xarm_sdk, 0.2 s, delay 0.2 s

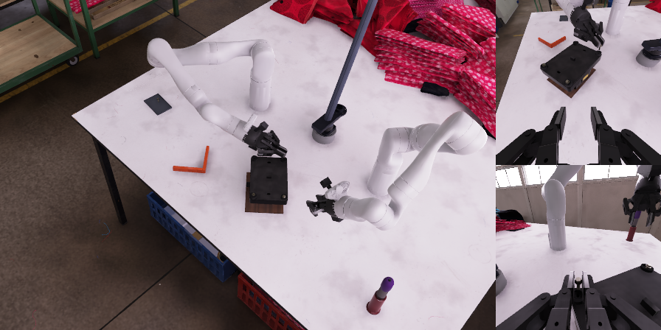R 302 0 146, -32 92 -22, 94 33 0, 11. L 420 264 201, -13 -73 -67, -98 18 0, 37. Camera 1298 722 1573, -47 -42 -78, -69 72 3
right.set_servo_cartesian([301.8, 0.0, 146.3, 178.9, -77.1, 110.5])
right.set_gripper_position(107)
left.set_servo_cartesian([420.0, 263.8, 200.8, -179.7, -47.8, -100.4])
left.set_gripper_position(371)

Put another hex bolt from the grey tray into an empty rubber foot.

right.set_servo_cartesian([302.0, 0.0, 143.3, 177.3, -77.5, 112.4])
right.set_gripper_position(67)
left.set_servo_cartesian([420.0, 263.7, 200.8, -179.8, -47.9, -100.4])
